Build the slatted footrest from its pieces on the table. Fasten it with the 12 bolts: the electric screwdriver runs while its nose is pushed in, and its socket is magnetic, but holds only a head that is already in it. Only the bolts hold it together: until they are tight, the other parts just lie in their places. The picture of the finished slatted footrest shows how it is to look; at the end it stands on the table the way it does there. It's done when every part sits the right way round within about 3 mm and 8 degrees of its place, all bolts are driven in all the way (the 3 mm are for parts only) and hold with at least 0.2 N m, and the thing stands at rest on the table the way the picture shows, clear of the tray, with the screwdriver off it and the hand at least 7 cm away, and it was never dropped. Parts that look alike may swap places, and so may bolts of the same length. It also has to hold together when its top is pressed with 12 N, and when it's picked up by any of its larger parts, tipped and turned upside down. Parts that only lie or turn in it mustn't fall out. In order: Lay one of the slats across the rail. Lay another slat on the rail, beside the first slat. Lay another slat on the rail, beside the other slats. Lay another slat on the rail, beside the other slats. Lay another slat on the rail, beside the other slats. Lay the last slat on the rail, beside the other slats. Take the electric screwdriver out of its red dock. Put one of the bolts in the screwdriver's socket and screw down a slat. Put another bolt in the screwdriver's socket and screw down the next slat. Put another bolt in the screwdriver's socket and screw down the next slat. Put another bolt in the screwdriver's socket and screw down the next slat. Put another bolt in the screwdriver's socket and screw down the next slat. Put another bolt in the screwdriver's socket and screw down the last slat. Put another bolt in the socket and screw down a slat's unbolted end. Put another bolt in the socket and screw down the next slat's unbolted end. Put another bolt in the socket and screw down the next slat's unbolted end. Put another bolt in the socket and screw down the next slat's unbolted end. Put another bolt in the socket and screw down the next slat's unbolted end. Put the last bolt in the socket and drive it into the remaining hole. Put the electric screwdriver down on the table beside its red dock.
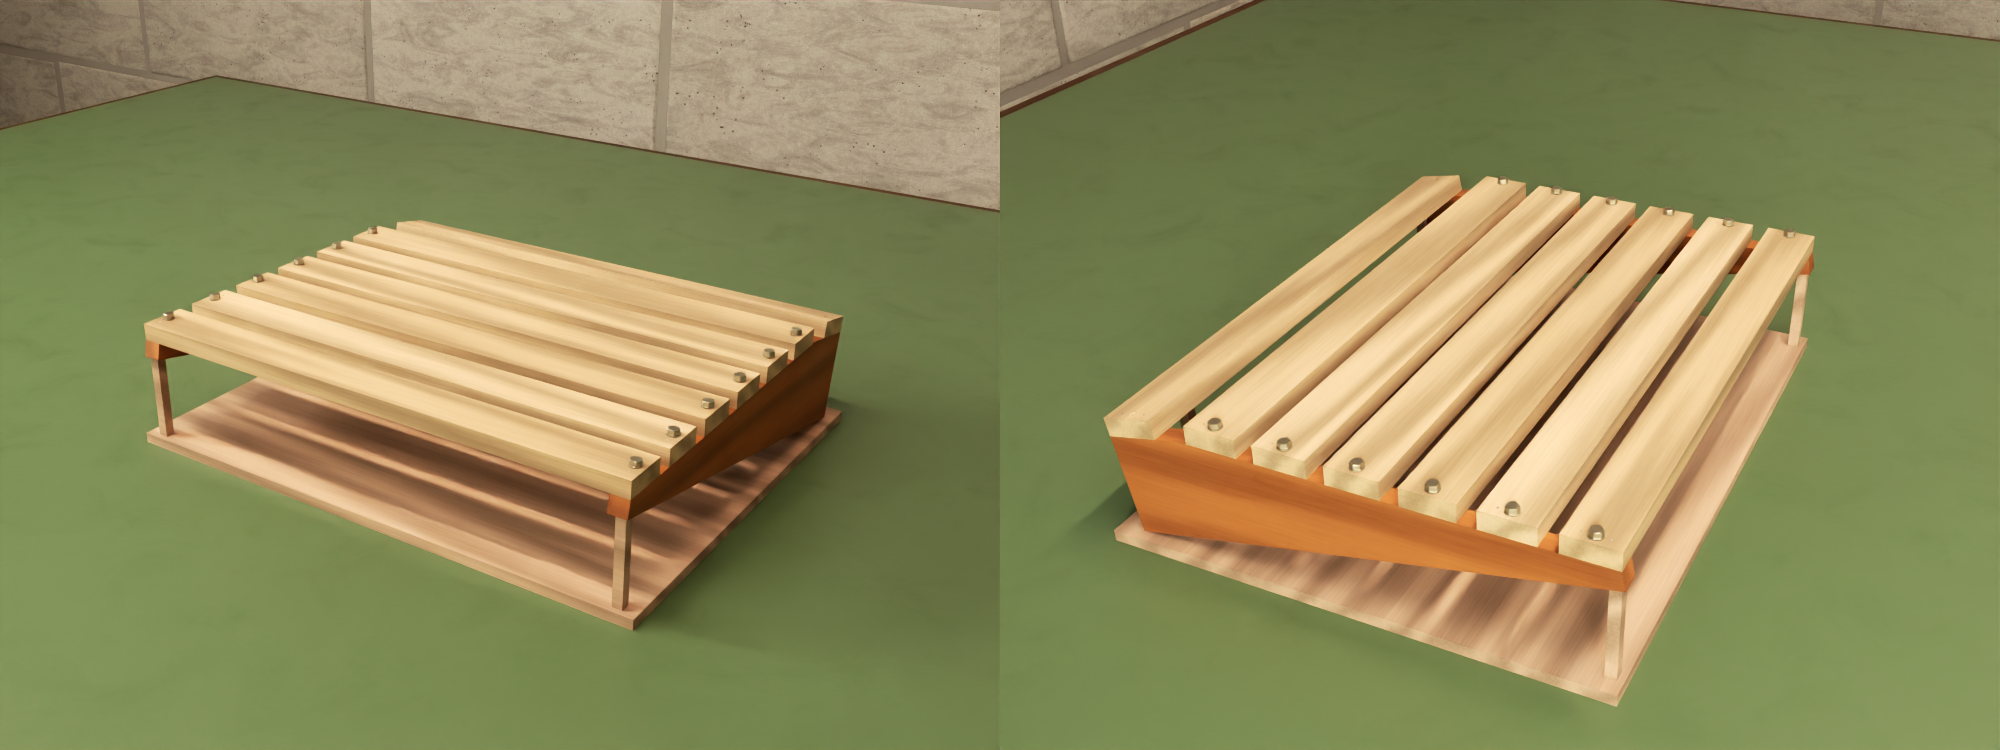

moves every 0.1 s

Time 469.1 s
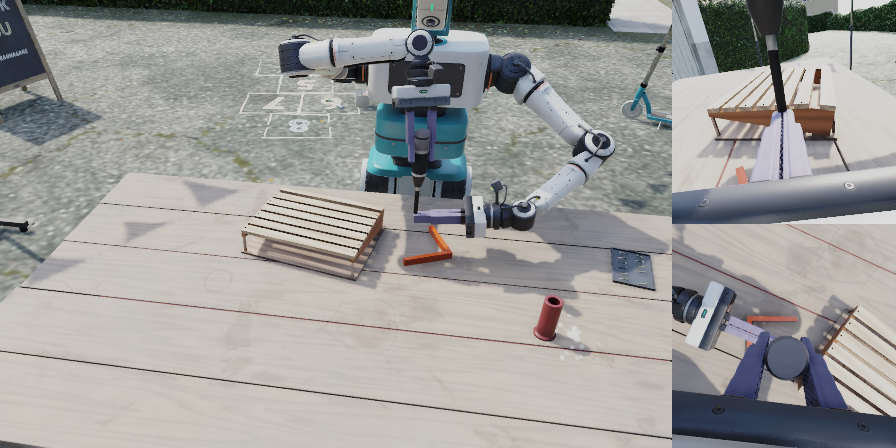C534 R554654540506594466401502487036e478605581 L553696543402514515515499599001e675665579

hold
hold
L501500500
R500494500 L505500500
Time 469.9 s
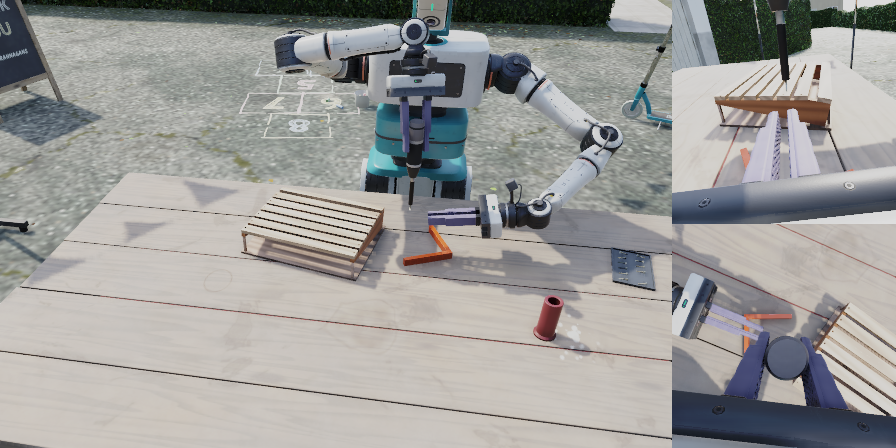C534 R551649542506594466401502488036e476603583 L562696541402517514513494599010e680661581

R458496516500503500500 L546504486517495484500
R453501519500504500500 L549506485519494482500
R452502519500504501500 L551506486520493481500
R452502519500504501500 L552506486520491481500
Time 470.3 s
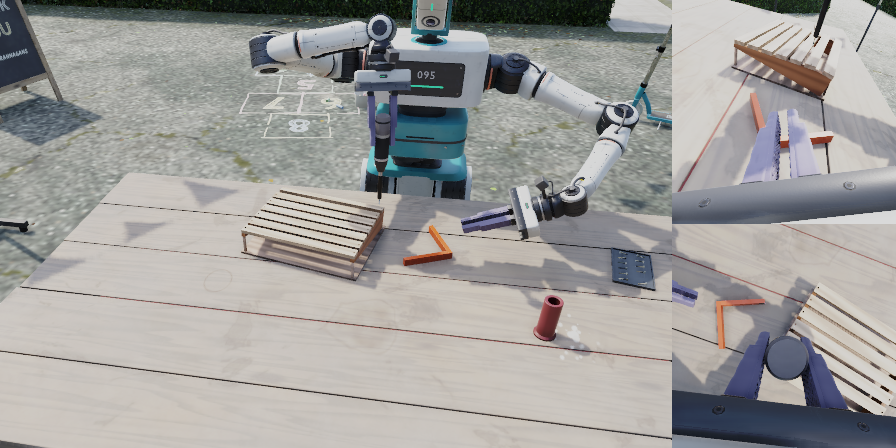C534 R529648550503593464400501494036e459606593 L586698534409540512496462592010e688648585

R453501518501504500500e464509535 L552506485520489481500
R452501518501504500500 L551506485520486481500e509478508
R452500518500504501500 L550505485520484482500
R453501518500504501500 L550505486519482482500
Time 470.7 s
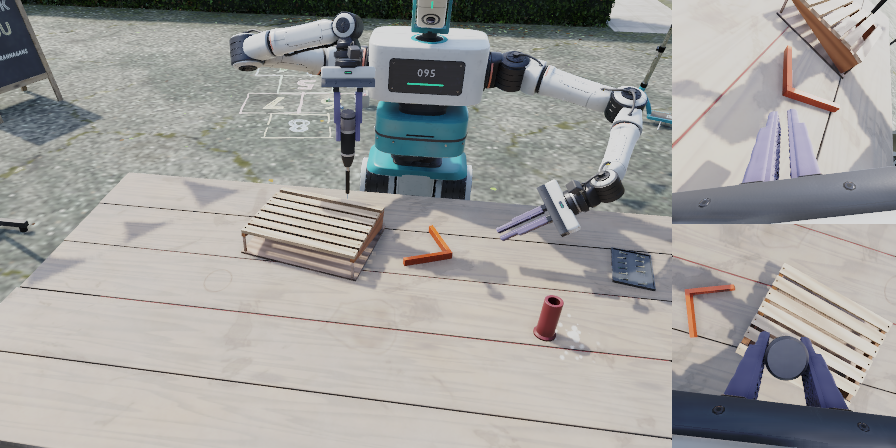C534 R508649558502593464400502500036e443610609 L609700528421560509464442573010e692639589

R453502518501504500500 L548506487518481482500
R453501518501504500500 L547504486517479483500
R453501518500504501500 L546504487516478483500
R453500518500504501500 L545504487515477484500
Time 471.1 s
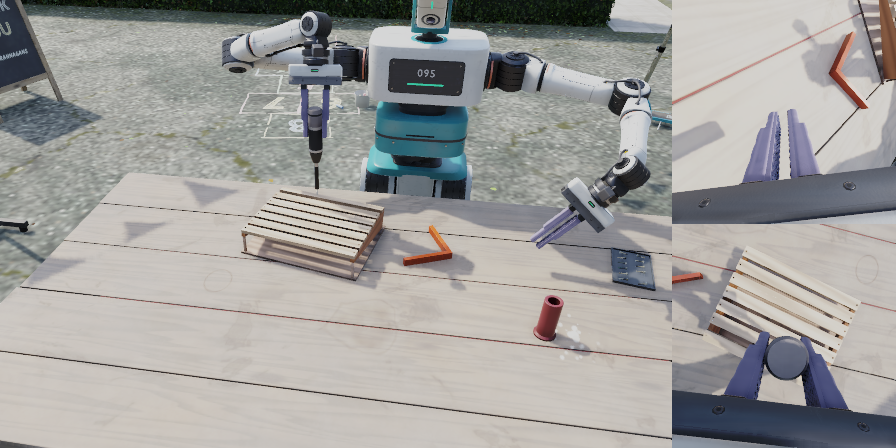C534 R487650565499593464400502505036e433618629 L629702522436577503430441540010e695634592

R452500518500504500500 L544504487515476484500
R452500518500504500500 L543504488514475485500
R453501518500504501500 L542504489512475486500
R460506516500503501500 L542504489511474487500
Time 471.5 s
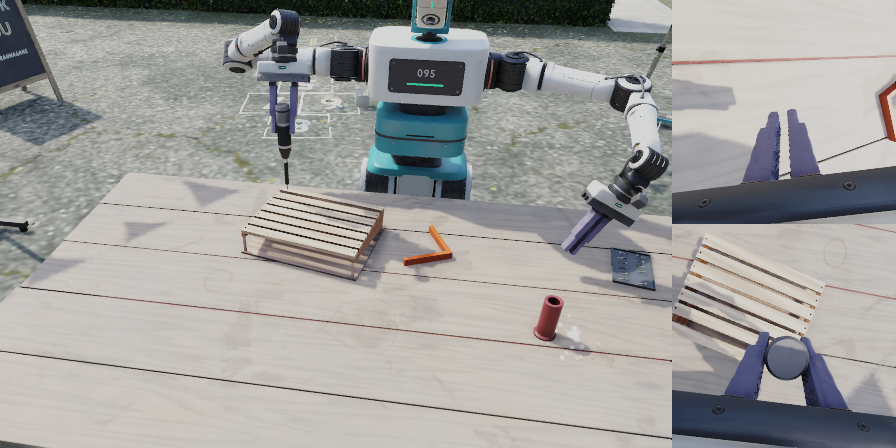C534 R466651573498593464401502511036e430624649 L648704518454589499411454499010e695631592

R469511513500503501500e502514530 L540503488510473487500e499492497
R482512508 L539502488509472487500
R493510502 L540502488508471487500
R500506500 L540502489507471488500
